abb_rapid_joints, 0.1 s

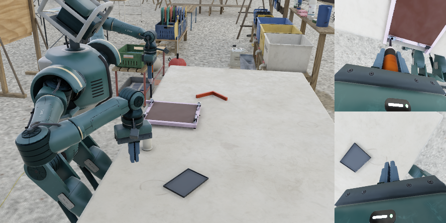R joints 70 76 -61 131 -88 100 -67, 330 -299 153, 1 0 -100, -86 -52 -1, 3. L joints 48 127 -54 127 -71 76 6, 222 481 181, 0 1 -100, 1 -100 -1, 30. Torso joints 315. Base. Camera 582 -1207 738, -14 90 -41, 99 16 1
T_ROB_R: MoveAbsJ [70.0,76.1,-61.3,131.1,-87.6,100.0,-67.1], vmax, fine, tool0;
T_ROB_R: g_MoveTo 3.4;
T_ROB_L: MoveAbsJ [47.9,126.8,-54.2,126.5,-70.9,76.2,5.6], vmax, fine, tool0;
T_ROB_L: g_MoveTo 30.1;
Set_torso [315.1];
Set_base [0.0,0.0,0.0];

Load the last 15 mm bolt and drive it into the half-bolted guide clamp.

T_ROB_R: g_MoveTo 6.7;
T_ROB_L: MoveAbsJ [47.9,126.6,-54.3,126.0,-70.6,76.2,5.2], vmax, fine, tool0;
T_ROB_L: g_MoveTo 0.0;
